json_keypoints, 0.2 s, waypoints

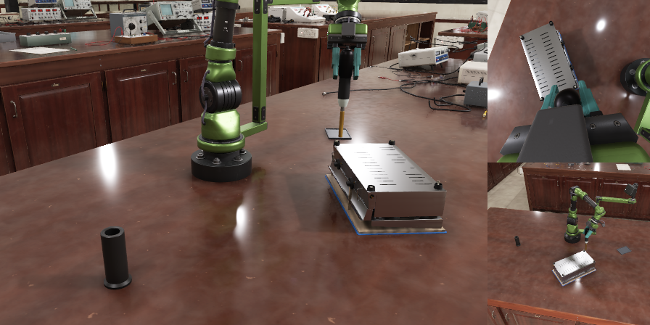R 280 156 283, 26 -44 -86, -87 -50 -1, 39. Camera 789 -906 479, -58 74 -35, 79 62 0
{"arm": {"points": [248.5, 208.5, 385.8, 305.3, 170.7, 282.7, 254.1, 141.0, 282.4]}}

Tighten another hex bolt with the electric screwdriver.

{"arm": {"points": [254.7, 207.0, 395.6, 307.3, 166.5, 292.7, 264.7, 141.9, 292.3]}}
